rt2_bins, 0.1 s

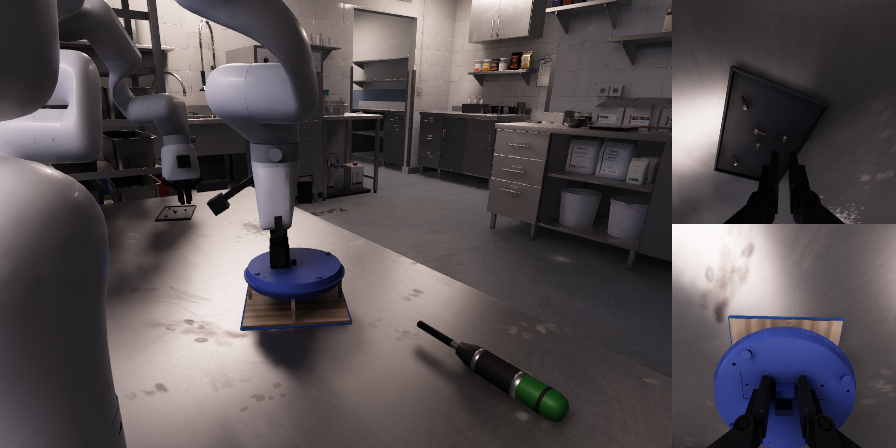R 380 -11 97, 0 -1 -100, 43 90 -1, 28. L 395 650 52, -1 -19 -98, 100 -1 -1, 10. Camera 101 -587 343, 54 79 -30, 83 -56 1

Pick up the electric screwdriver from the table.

0 130 126 135 128 128 131 95 128 128 128 128 128 128 226
